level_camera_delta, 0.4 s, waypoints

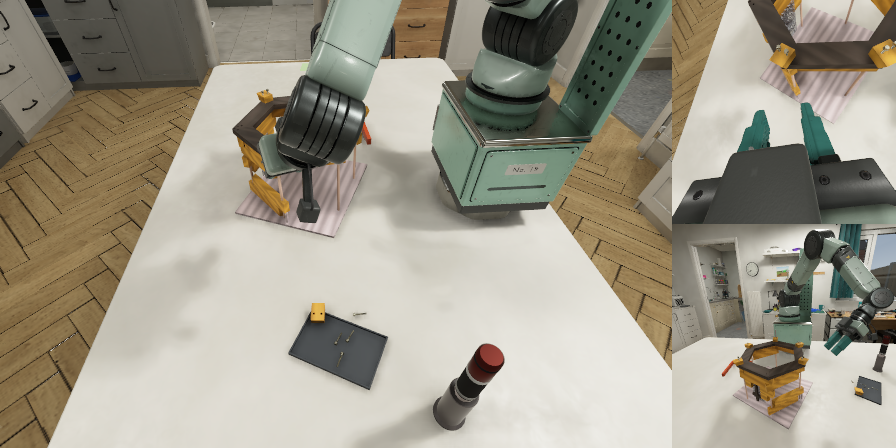R -88 345 470, -32 71 63, 91 4 41, 38. Camera 584, -1 72 70, 100 1 0

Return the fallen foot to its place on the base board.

R512548431459522482500
